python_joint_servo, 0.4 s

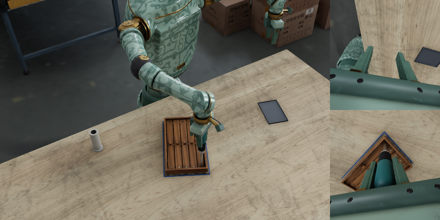R joints 113 37 -112 51 -104 101 -35, 642 -374 182, 0 0 -100, 27 -96 0, 31. L joints 105 66 -84 112 137 -122 -32, 460 329 223, -1 -1 -100, 86 -50 0, 50. Torso joints 254. Base. Camera 1344 -1165 1374, -54 47 -69, 69 72 -5
right.servo_j([1.965, 0.638, -1.962, 0.893, -1.819, 1.754, -0.606])
right.gripper.move(0.031)
left.servo_j([1.838, 1.160, -1.462, 1.963, 2.395, -2.131, -0.552])
left.gripper.move(0.050)
torso.move(0.254)
base.move(0.000, 0.000, 0.000)

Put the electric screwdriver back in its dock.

right.servo_j([2.027, 0.675, -1.973, 0.963, -1.828, 1.799, -0.599])
right.gripper.move(0.000)
left.servo_j([1.838, 1.161, -1.461, 1.965, 2.396, -2.131, -0.552])
